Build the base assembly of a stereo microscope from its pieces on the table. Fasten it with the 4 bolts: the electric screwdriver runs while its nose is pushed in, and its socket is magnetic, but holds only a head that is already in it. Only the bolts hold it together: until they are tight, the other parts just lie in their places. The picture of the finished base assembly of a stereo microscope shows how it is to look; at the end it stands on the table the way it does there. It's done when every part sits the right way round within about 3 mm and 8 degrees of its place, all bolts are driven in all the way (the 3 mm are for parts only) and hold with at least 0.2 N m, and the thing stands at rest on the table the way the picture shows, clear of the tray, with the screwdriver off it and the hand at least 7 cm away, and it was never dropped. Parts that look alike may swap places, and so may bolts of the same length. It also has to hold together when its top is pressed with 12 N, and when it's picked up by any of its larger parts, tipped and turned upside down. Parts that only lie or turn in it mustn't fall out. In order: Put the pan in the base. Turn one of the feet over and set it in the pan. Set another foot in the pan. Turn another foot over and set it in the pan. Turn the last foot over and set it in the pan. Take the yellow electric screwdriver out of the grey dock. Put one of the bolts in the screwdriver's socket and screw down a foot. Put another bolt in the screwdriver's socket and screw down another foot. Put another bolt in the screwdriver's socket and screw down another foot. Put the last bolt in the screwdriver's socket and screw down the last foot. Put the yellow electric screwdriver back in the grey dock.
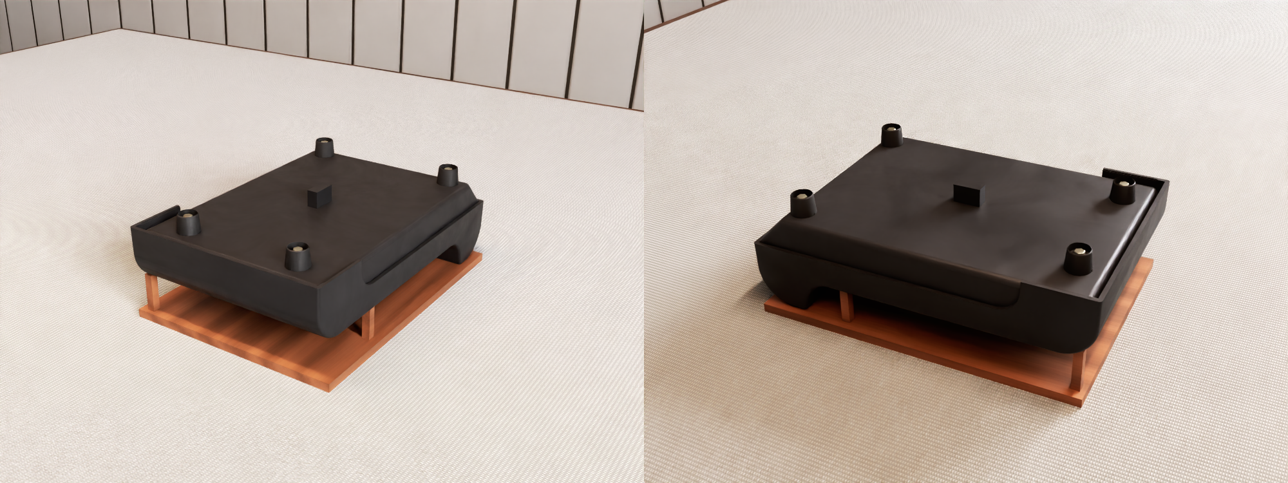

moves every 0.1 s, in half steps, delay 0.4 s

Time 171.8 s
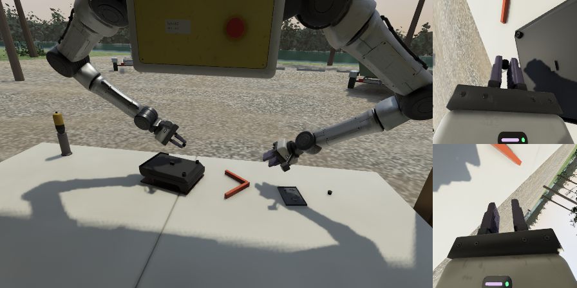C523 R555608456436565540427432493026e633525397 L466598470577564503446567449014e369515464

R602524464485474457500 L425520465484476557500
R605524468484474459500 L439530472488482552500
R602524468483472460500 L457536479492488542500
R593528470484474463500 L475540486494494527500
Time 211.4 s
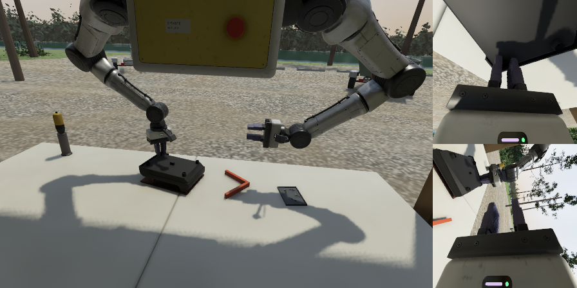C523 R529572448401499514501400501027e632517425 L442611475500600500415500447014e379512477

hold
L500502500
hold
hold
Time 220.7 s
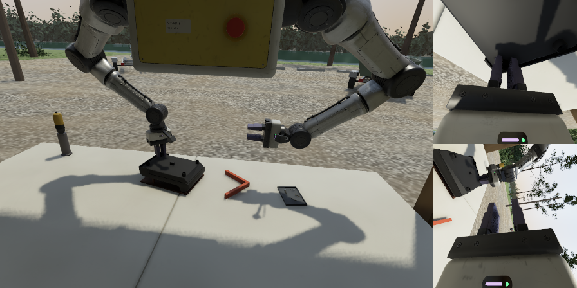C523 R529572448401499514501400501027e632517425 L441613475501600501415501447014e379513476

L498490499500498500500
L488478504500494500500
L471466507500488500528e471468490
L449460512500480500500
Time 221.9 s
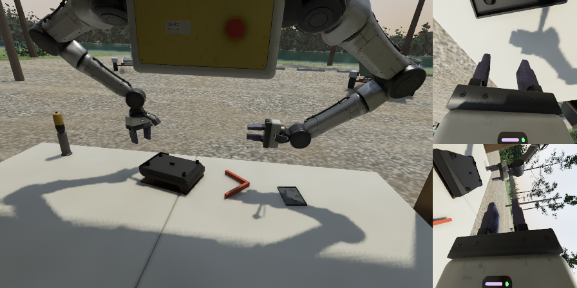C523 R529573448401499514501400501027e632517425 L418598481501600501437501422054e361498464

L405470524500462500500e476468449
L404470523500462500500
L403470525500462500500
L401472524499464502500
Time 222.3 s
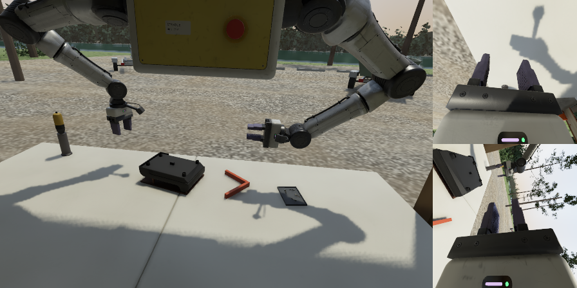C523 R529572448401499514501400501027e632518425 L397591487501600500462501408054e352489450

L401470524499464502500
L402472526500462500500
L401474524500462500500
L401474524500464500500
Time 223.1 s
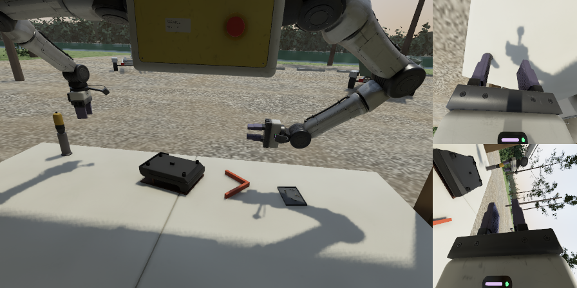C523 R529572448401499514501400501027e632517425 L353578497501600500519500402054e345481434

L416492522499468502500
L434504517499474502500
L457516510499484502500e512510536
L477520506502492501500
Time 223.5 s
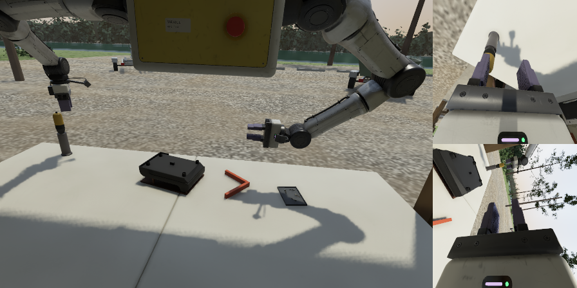C523 R529572448401499514501400501027e632517425 L331572503501600501546500411054e346481435

L491514503
L499512497
L501506498499500502500
hold
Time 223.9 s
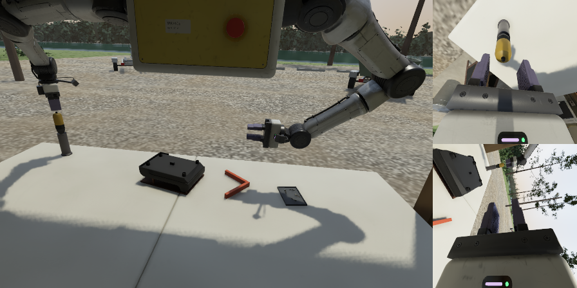C523 R529573448401499514501400501027e632517425 L318574506501600500560500420054e348484443

hold
hold
hold
hold
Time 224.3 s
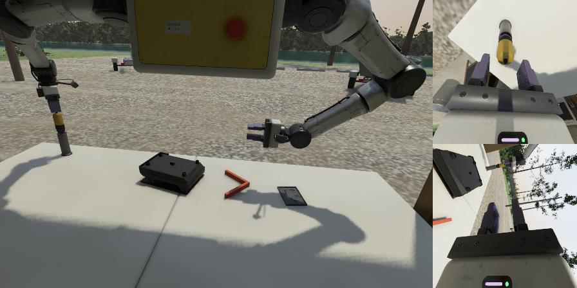C523 R529572448401499514501400501027e632517425 L318576506500600500561500420054e349485445

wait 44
L500508500
L500520500
L502534501
L503544499
L501546498
L500544500
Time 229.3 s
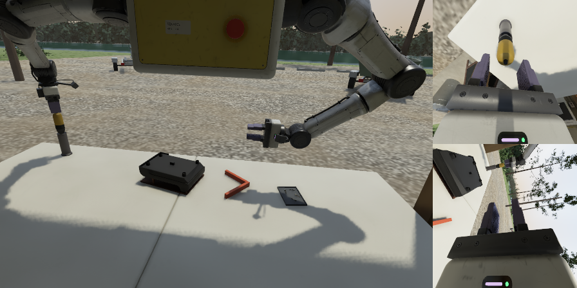C523 R529572448401499514501400501027e632517425 L318577506500600500561500420054e349485445

L500536500
L500526500
L500514500
L500506500
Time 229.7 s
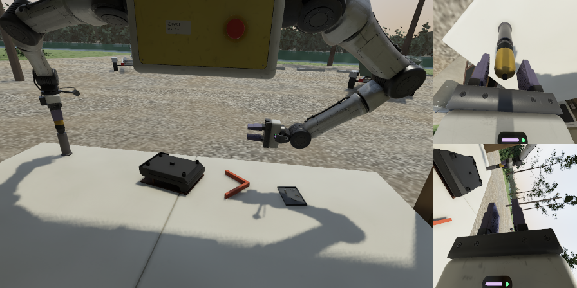C523 R529572448401499514501400501027e632517425 L318586506500600500561500421054e352490450

hold
L500500500500500500460
L500500500500500500460
L500500500500500500460
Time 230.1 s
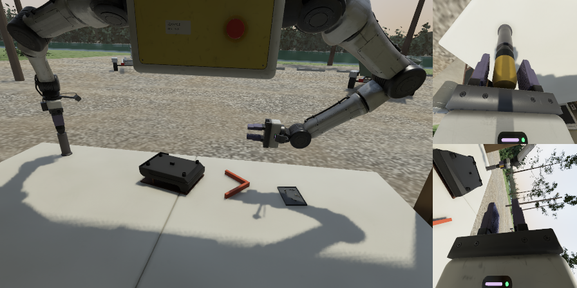C523 R529572448401499514501400501027e632517425 L318591506500600500561500420054e354494453

L500500500500500500460
L500500500500500500460
L500500500500500500490
L500500500500500500490
L500500500500500500490
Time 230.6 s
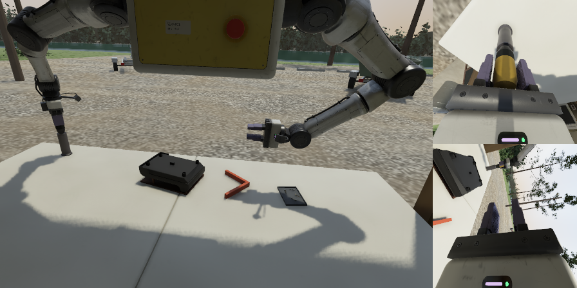C523 R529572448401499514501400501027e632517425 L318591506500600500561500420038e354494453

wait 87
R500500500503500499500 L500496500
R503498499509502494500 L500488500
R508496498517502489500 L500472500
R515498495531502482500 L499450502
R520502494541502474500 L499434502
R525510490547502468500 L499426502
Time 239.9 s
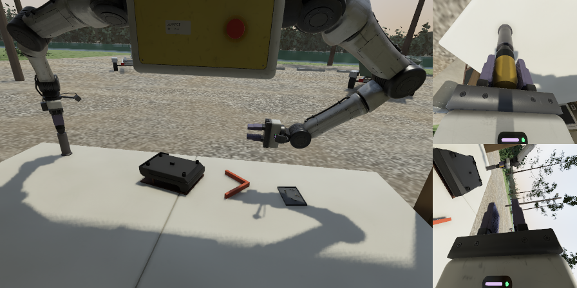C523 R529572448401500514500400499027e632518425 L318591506500600500561500420037e354494453

R528518490550498463483 L502424501
R530524491550494461500 L500422500
R529526493550492461500 L499422502
R528528490548488460500 L499426502
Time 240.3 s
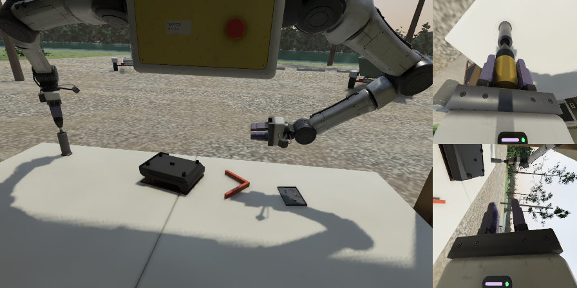C523 R533572447402512517484405474027e636514420 L318580506500600500561500420037e351488448

R529530488546484458500 L499440502
R528530490545480460500 L499474502
R527532491543476459500 L501508503
R527532491541472460500 L500526500
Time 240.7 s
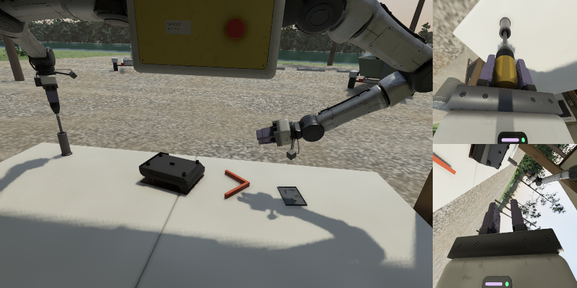C523 R539578445408533521461430440019e639510412 L318563506500600500561500420037e347482439

R528530490538468460500 L500524500
R525530490537466462500 L499512502
R524532492535464461500 L499502502
R525532490532462461500
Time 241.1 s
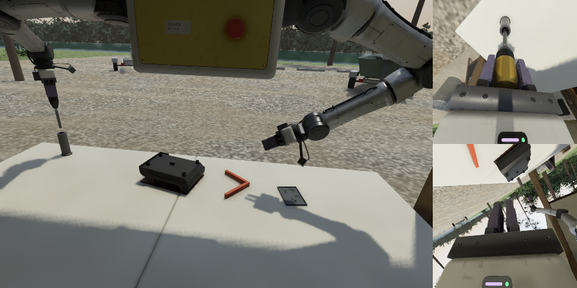C523 R546585442418553521457469415009e641507410 L318560506500600500561500420037e346480436

R524530492530460465500
R524530492527458465500e486488555
R524530492525456466500e485492548
R523530491522454467500e483496544
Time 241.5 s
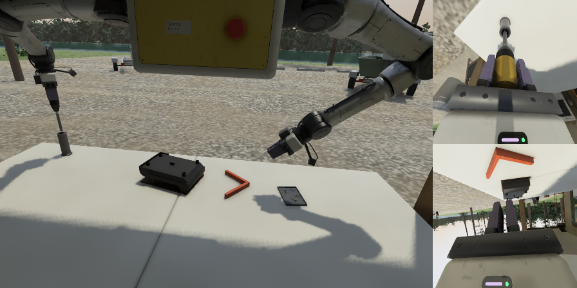C523 R551592440431570518478504402009e641503418 L318562506500600500561500420037e347481438

R523530491521454468500e484502535
R522528493518452469500e486508525
R523528491515448469500e489512521
R523530491512446470500 Le500498500
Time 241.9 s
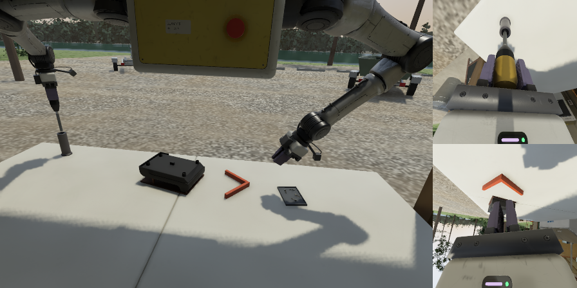C523 R557598438446583514515526405009e638500429 L318562506500600500561500420037e347481438

R520530491511446472500e484516521
R519530493511444472500e485520516
R521530490507444471500e481522521
R519528493504442472500e478520526
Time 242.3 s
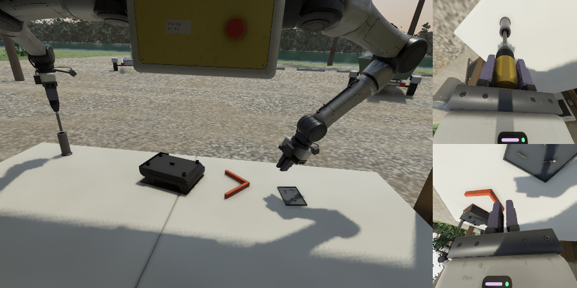C523 R562605436462592508555529422009e635501435 L318563506500600500561500420037e347481438

R517530497502444475500e475522527
R513530494500446478500e473524527
R510530495499452480500e473526523
R507530497500464486500e480528513
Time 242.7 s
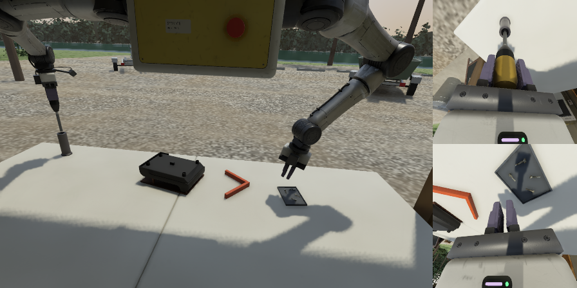C523 R567611434481598502587518455009e631505440 L318562506500600500561500420037e347481438

R506528499499478490500e487526501
R503522499499490494500e495520492
R500514500
R500506500
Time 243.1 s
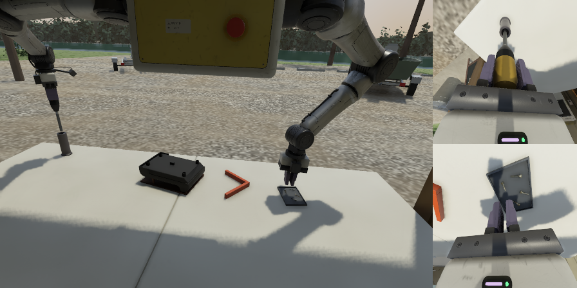C523 R570618433497600498600503492009e625510445 L318562506500600500561500420037e347481438

L500498500
hold
hold
hold
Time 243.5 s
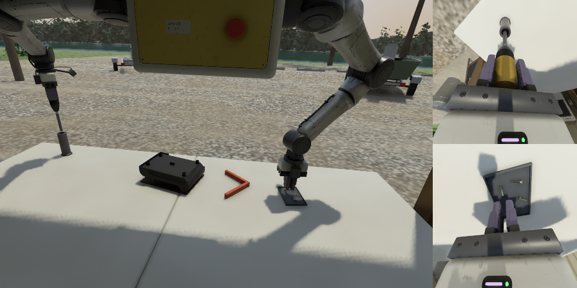C523 R571622432500600497600500499009e623515445 L318562506500600500561500420037e347481438

hold
hold
R500500500500498500500
hold
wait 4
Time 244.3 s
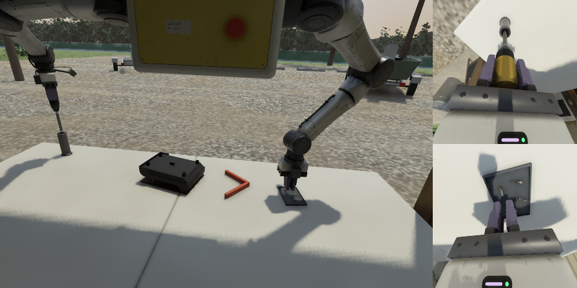C523 R571622432500600497600500499009e624515445 L318562506500600500561500420037e347481438

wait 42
R499506502e501506491
R498514503
R498524503500498500500e497520486
R496530502500496500500e500528478
R497528501
R499520502e498518484
R498512503
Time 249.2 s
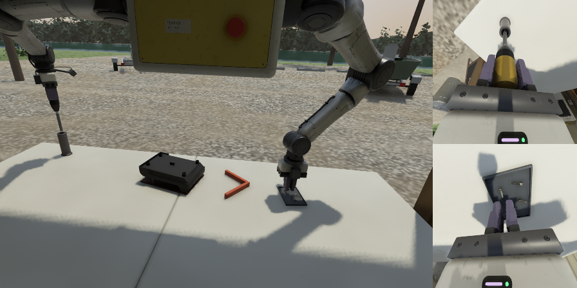C523 R571624433500600497600500500009e623516444 L318562506500600500561500420037e347481438

R501508498e504508483
R500504500
hold
R500502500500500500491
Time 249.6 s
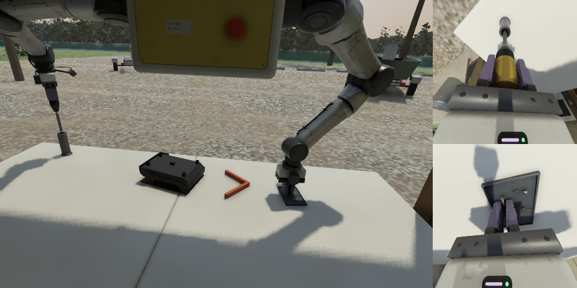C523 R570629433500600497600500501009e623521440 L318562506500600500561500420037e346481438

hold
hold
hold
hold
hold
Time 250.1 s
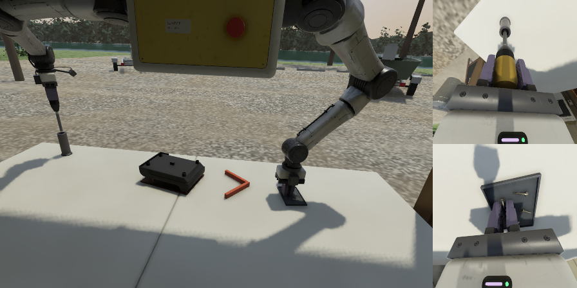C523 R570630433500600497600500501009e623522438 L318562506500600500561500420037e347481438

hold
hold
hold
hold
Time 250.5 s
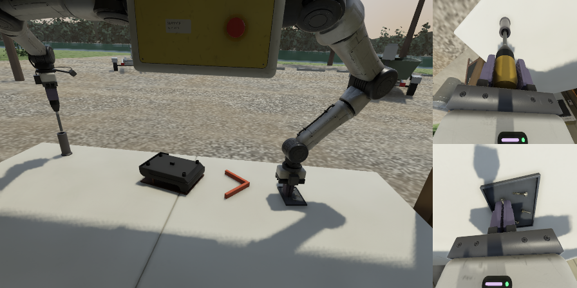C523 R570630433500600497600500501002e623522438 L318562506500600500561500420037e347481438

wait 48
L500496500
R497494501e505500492 L498490499
R497484501e514496483 L497486501
R500474500e520490477 L500484500
R502468501e522488474 L502486501
R500472500
R497482501e511494483 L500496500
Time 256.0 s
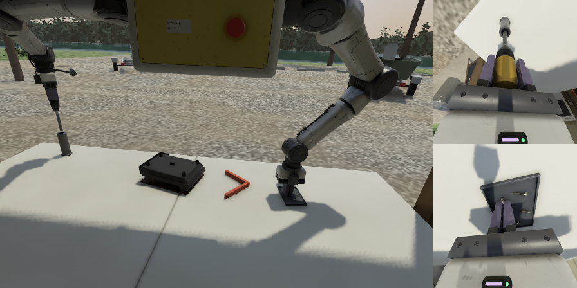C523 R570630433500600497600500501002e624522437 L318562506500600500561500420037e346481438

R498492503
R498498499
hold
L499498502
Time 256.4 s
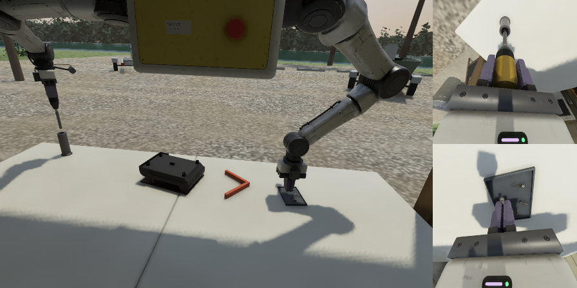C523 R570624433500600497600500501002e628520433 L319559506500600500561500420037e346481436

hold
hold
B500499506
B500497516
B500494528
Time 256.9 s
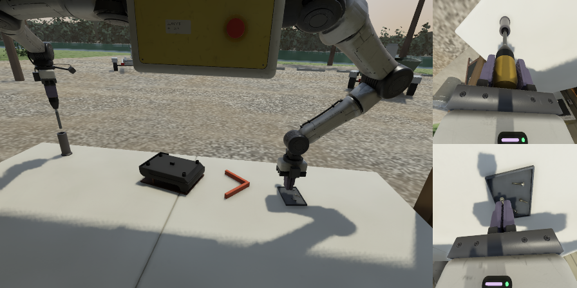C523 R570622433500600497600500501002e629519431 L318559506500600500561500420037e346480436

B500492538
B500489548
B499487557
B498486564
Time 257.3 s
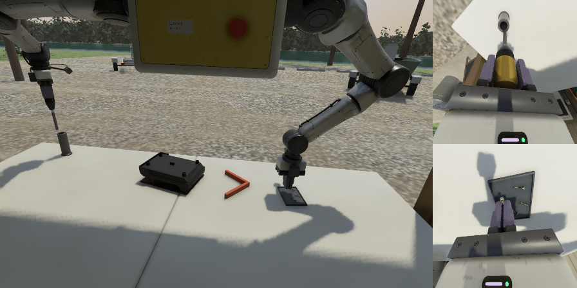C523 R570622436500600497600500505002e628519434 L316559501500600500563500422037e346480433

B497485570
B496484574
B496483576
L500498500 B495483577
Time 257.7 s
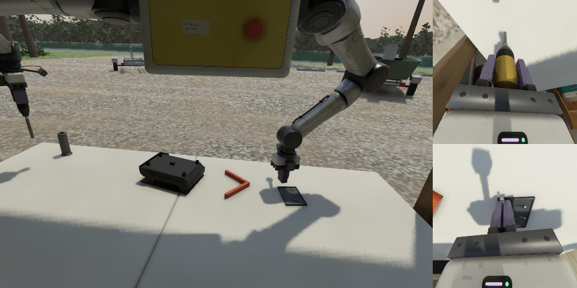C523 R567622446500600497598500520002e626519452 L306559471500600500574500433037e346480411

B493484576
B493486573
B493487569
B492488563
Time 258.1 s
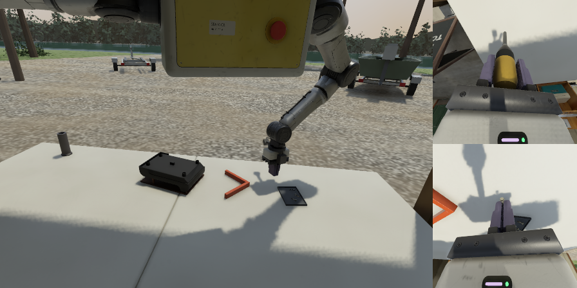C523 R561622459501600497591500542002e617519478 L301559424500600500588500452037e353480376

B493490555
B494492547
B495494537
B496496526
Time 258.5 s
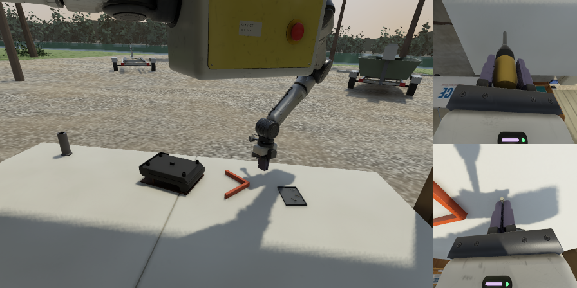C523 R552622469502600498579500561002e602519500 L306559377500600500596500472037e368480341

B498498515
hold
hold
hold
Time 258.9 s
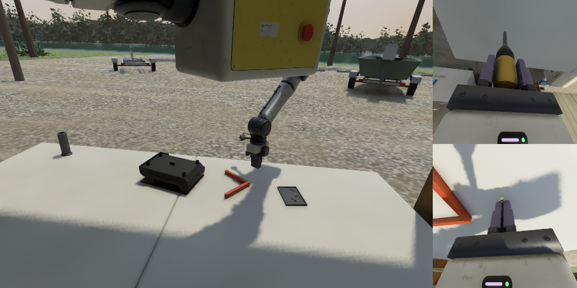C523 R546622472502600498571500571002e590519511 L314559349500600500599500485037e382480320

hold
hold
hold
hold
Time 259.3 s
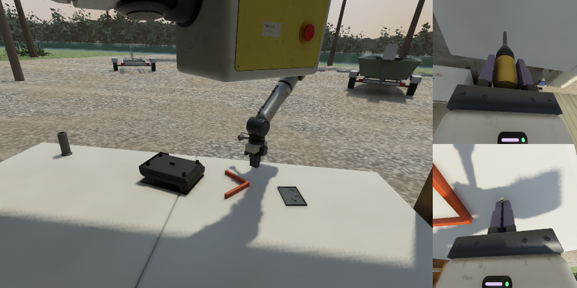C523 R545622473502600498569500572002e587519513 L315559346500600500599500487037e385480316

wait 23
L499498502
R493496500503498507500 L498494511500508500500
R486490500507496514500 L497490527500518500500
R474480500511492527500 L505484551500534500500
R460474500517490540500 L517478573500548500500
R445472500523488549500 L532478586500558500500
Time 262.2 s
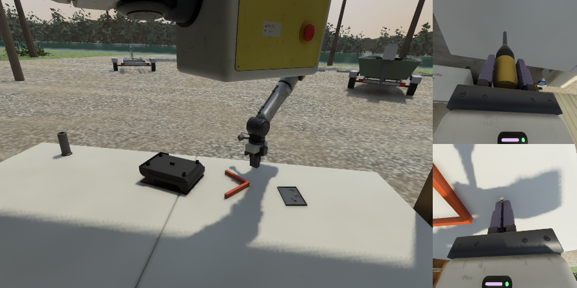C523 R545622473502600498569500572002e587519513 L316559346500600500599500487037e385480316

R436472499527486554500 L547480588500562500500
R432472498531486556500 L559482586500564500500
R432472498533486555500 L566486581501566498500
R432474498534488553500 L570486579501566498500
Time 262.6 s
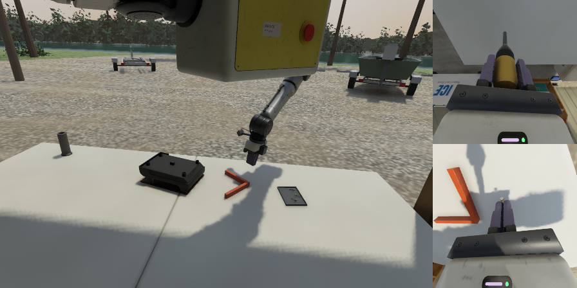C523 R539619473483598506565507576002e593519511 L317556356500600500593500463037e383480318

R431474500534490553500e491542473 L573488579500566500500
R432474501534490553500 L577490576500564500500
R434476502535492552500 L578490575501564498500
R441478502535494549500 L580490571501564498500e488496526
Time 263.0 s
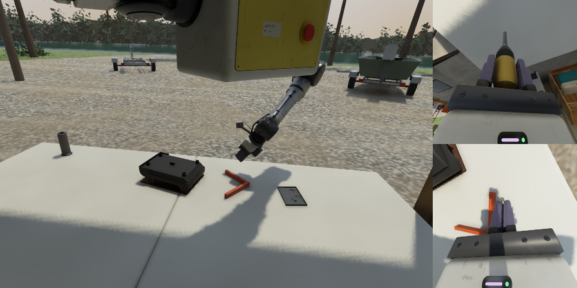C523 R525613473445580523552512585002e599525504 L330553375500600500564500424037e383480319

R447480501532496542500 L581492570500566500500
R460486503522496531500 L583492571500566500500
R475492502515498521500 L584494569498564499500
R489496502508500510500 L584494569499564497500e481498552
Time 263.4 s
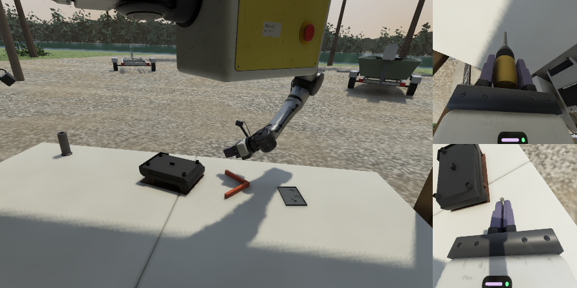C523 R510607474417545534542507591002e596535498 L347551392500600501520501402037e381480322

Re494504506 L583492566501566498500
L584490565500564500500e482498560
Re502502504 L587492564500564500500
L585494563500566500500e484496576
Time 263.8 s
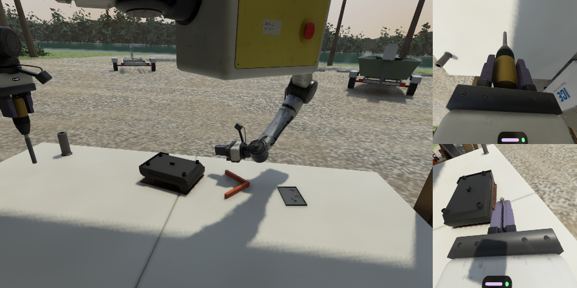C523 R501604474409516538538501592002e589541494 L365549407500600500470500405037e378480330

R500500500 L587496561500566500500
L585492563501564498500
L588498560501564498500e495502592
Re503504502 L590494559500566500500
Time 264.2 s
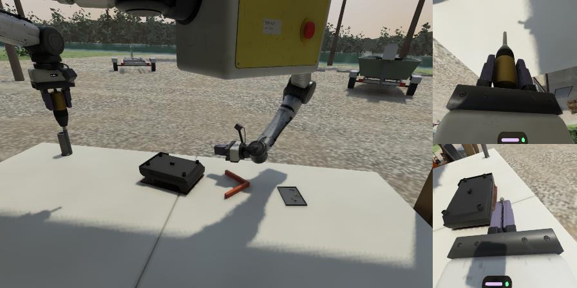C523 R500604474409515538538500592002e588541495 L384548422500600501428500431037e374480343

L590492559500564500500
L589492561500564500500
L590498556500564500500
L591498555500564500500
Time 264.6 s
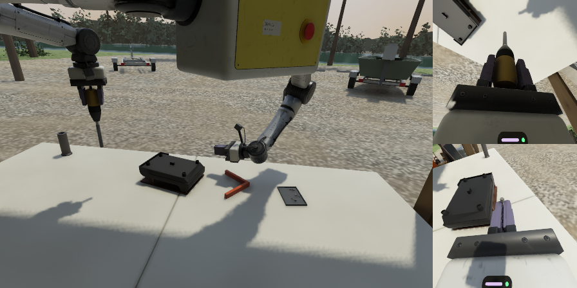C523 R500604474409515538538500592002e589542495 L403548435500600501403501475037e372480363

L592498553500566500500
L594496554500566500500
L594496554501564498500
L598496552501564498500e555498598
